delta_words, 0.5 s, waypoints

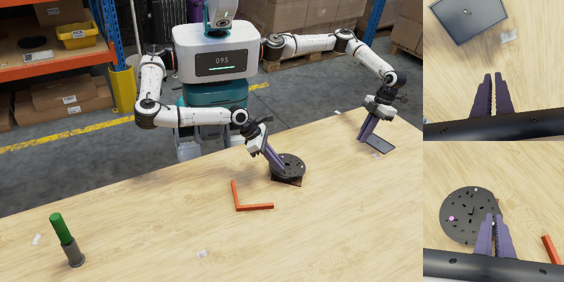R 251 855 856, 62 76 -18, -27 -1 -96, 6. L 613 862 1023, -25 95 -18, 25 -12 -96, 8. Base. Camera 927, 0 65 76, 100 0 0

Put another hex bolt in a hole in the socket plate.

R right 1 away 1 close 6 L right 85 down 20 away 40 tipaway 4 ccw 51 tipleft 4 open 1 B500500500
